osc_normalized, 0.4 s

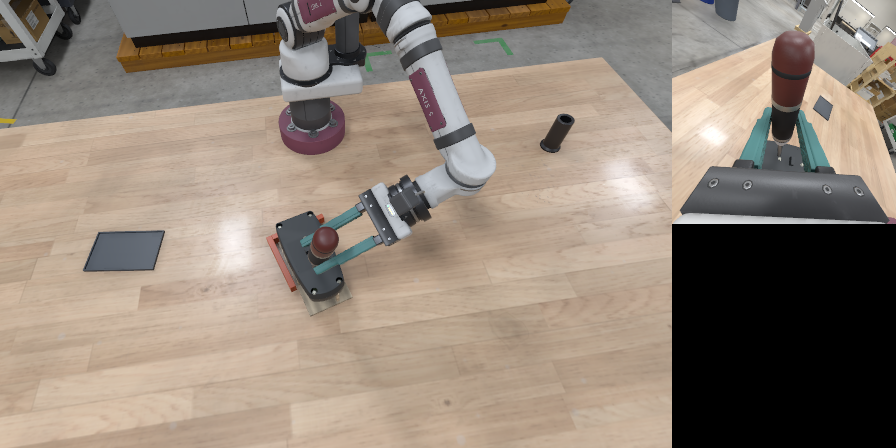R 488 -31 207, 16 -90 -41, -87 -33 36, 34. Camera 769 -24 697, -56 5 -83, 14 99 -3

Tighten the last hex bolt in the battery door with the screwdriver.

[-0.009, -0.004, 0.026, 0.008, -0.018, 0.000, 1.00]
